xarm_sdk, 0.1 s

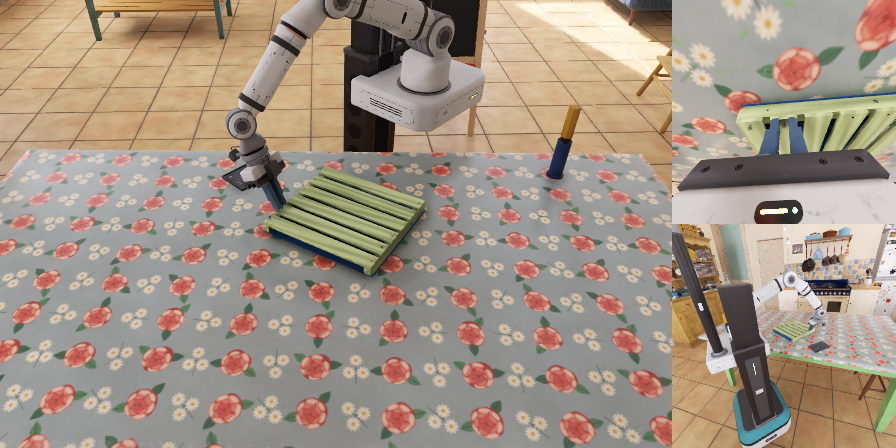R 69 -610 811, 42 9 -90, -21 98 0, 12. Base. Camera 957 -1316 1672, -54 55 -64, 72 69 0
arm.set_servo_cartesian([68.7, -610.3, 810.6, 180.0, 25.5, -167.6])
arm.set_gripper_position(95)
base.move(0.0, 0.0, 0.0)

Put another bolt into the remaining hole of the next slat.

arm.set_servo_cartesian([68.6, -610.4, 810.7, 180.0, 25.5, -167.7])
arm.set_gripper_position(163)
base.move(0.1, -0.1, 0.0)
